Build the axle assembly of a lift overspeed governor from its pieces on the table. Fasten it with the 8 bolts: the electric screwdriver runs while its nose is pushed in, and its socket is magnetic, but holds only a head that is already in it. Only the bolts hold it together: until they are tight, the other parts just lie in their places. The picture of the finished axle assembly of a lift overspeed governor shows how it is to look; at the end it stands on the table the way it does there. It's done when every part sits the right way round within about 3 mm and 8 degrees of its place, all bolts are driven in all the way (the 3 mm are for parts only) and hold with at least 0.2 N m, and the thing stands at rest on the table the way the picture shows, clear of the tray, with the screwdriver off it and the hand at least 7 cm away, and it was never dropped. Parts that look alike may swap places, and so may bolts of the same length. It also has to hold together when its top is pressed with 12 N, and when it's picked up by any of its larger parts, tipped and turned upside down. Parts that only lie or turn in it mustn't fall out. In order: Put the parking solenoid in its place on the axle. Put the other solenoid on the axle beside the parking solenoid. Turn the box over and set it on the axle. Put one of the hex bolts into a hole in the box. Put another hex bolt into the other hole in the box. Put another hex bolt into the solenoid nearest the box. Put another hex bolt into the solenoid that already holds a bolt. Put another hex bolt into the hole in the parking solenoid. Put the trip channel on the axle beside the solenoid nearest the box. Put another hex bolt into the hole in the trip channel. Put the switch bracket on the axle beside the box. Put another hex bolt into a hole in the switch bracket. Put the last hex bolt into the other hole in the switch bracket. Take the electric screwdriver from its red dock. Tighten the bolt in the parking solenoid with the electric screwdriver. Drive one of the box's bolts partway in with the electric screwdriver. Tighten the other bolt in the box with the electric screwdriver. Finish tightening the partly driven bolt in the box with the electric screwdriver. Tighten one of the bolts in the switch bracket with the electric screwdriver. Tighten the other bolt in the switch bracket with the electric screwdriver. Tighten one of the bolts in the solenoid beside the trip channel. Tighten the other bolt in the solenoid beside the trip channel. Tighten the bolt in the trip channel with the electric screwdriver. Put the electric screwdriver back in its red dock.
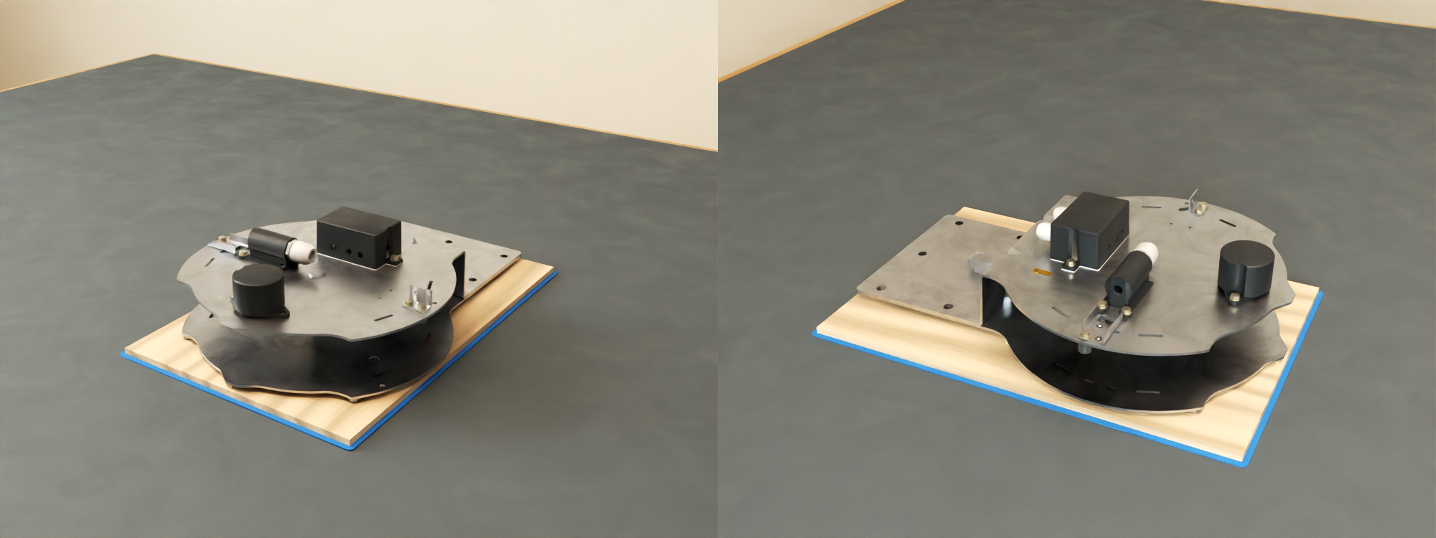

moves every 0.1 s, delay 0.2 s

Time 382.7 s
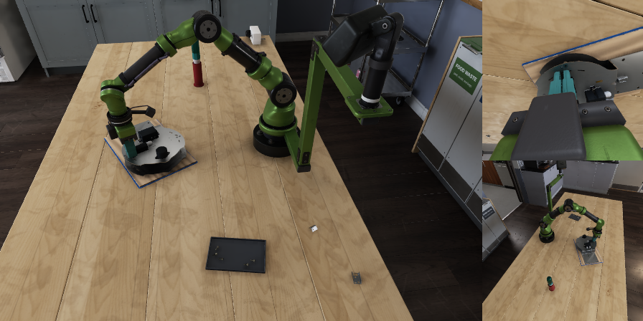C541 R416675458502600502450499587006e480582482

hold
R499500501
hold
R500500501
hold
R500499501500500500514
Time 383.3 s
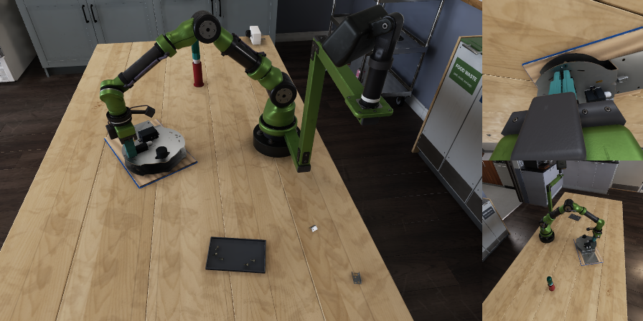C541 R416675458502600502450499587006e479582482

R500499501500500500504
hold
hold
hold
hold
